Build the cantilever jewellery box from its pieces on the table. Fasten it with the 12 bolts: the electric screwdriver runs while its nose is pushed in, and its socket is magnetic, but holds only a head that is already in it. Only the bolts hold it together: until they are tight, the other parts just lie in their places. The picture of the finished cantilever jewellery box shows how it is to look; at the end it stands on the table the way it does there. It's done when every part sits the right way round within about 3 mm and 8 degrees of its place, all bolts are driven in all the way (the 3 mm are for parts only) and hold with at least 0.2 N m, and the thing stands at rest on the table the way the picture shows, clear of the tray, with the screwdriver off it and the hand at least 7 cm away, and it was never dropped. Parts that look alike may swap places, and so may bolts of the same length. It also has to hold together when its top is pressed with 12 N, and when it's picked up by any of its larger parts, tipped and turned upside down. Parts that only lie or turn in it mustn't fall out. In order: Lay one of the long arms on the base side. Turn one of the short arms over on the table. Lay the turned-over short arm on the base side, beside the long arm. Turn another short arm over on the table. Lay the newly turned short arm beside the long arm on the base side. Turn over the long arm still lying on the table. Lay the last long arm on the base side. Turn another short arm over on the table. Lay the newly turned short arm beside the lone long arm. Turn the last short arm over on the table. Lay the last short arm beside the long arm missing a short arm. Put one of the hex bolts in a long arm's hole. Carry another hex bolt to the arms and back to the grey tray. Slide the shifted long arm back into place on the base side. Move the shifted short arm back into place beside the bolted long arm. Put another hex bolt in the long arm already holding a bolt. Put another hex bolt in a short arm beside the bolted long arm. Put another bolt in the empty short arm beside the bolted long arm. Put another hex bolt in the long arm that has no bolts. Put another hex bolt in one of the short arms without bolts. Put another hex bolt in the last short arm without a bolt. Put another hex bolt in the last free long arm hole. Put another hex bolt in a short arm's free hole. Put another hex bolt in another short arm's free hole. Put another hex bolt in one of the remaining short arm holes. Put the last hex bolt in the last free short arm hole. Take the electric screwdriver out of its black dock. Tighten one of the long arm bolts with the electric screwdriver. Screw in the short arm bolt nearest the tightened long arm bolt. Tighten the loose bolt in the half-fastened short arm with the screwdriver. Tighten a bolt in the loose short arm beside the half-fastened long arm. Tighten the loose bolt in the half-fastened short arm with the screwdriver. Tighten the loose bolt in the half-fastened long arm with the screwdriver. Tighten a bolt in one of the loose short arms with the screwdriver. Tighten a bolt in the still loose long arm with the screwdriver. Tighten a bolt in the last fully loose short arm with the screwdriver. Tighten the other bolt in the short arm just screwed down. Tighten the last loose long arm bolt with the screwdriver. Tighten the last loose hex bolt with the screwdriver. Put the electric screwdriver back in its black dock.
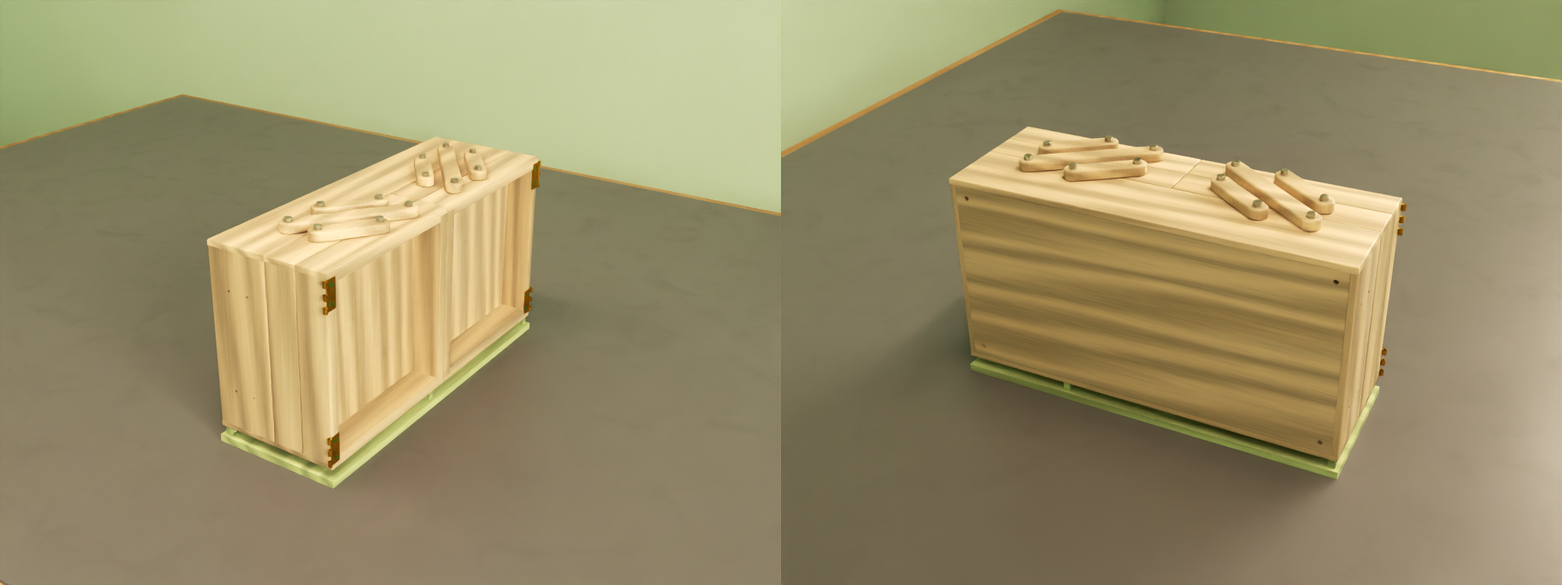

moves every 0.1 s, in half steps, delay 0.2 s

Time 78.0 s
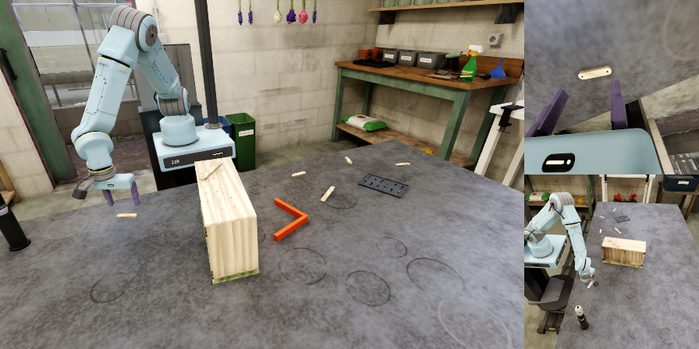C529 R385621424500600500400500501068e414505464

R499540502498498499500
R499536502
R499528502
R500518500
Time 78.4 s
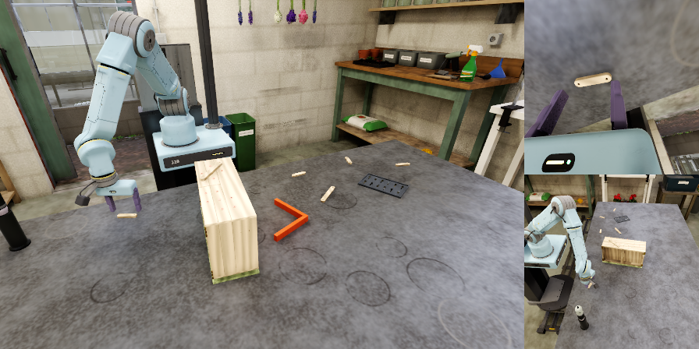C529 R385629425500600499400500500068e411509460

R502510501
R502506501
hold
hold
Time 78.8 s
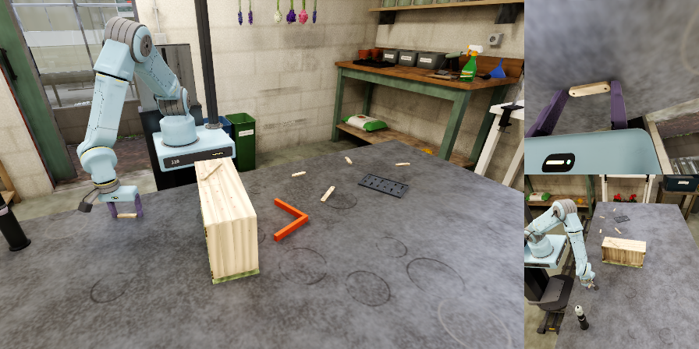C529 R385632425500600499400500500068e411511458

R500500500500500500494
hold
hold
hold
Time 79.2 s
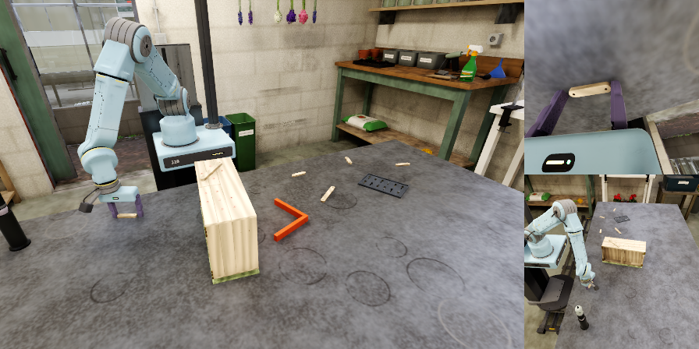C529 R385632425500600499400500500061e411511458

R498500499500500500496
hold
R500500500
hold
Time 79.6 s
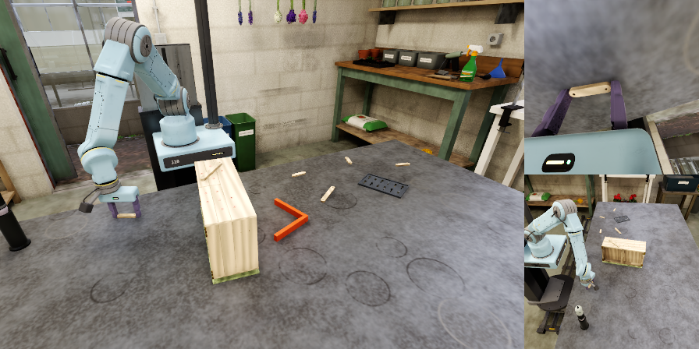C529 R385632425500600499400500500060e411511458

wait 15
R500496500
R500480500
R504462500500498500500e507474522
R516440499500492500500
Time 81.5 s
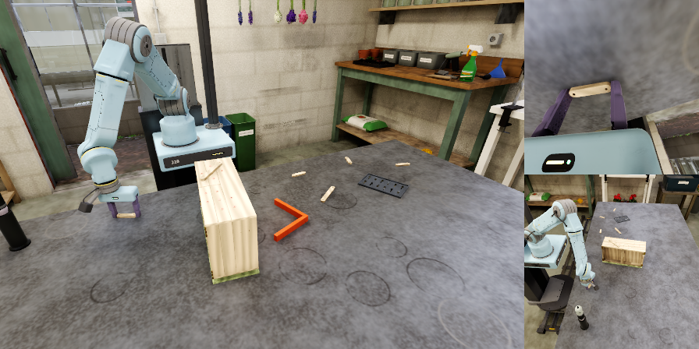C529 R385629425500600499400500500060e411510459

R529424497502486501500
R539412495502480501500
R539410493500480500500
R542410492500480500500
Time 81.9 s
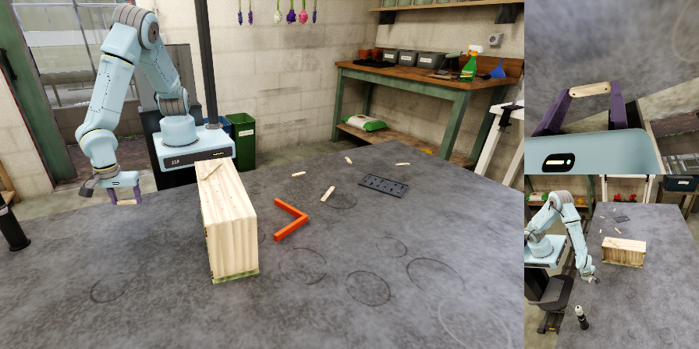C529 R391615424500600500400500490060e417500468

R548408491500478500500
R548412491500478500500e514460552
R550414490502476501500
R560418488502472501500
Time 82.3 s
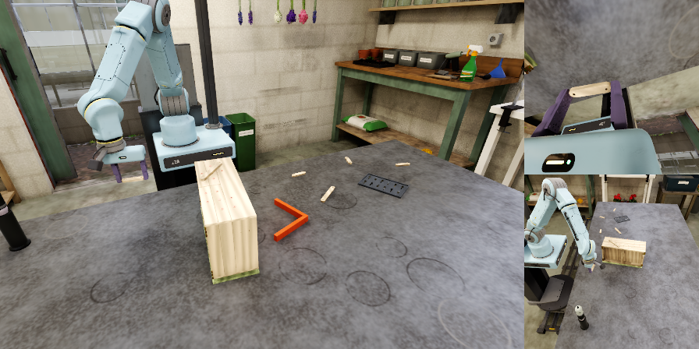C529 R401595422500600499403500474060e422490481

R568428486500468500500
R574444484500464500500
R571466485500464500500
R570484486500466500500
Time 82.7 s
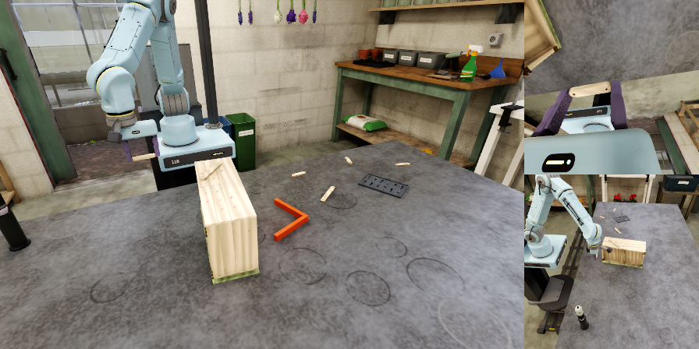C529 R415579420500600499412500452060e426485489

R569496488500468500500
R581504483502462501500
R593508480501456498500
R598510480501454498500
